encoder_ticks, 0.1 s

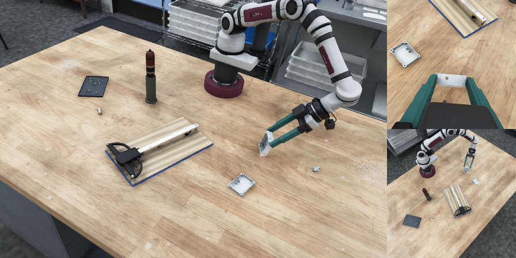R joints -62 56 73 -60 96 109, 302 300 854, 27 -59 -77, -89 -46 4, 51. Camera 1030 378 1448, -68 -33 -66, -50 86 8
1346,2685,2878,1364,3135,3285,51

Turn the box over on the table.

1350,2767,2829,1224,3230,3299,48
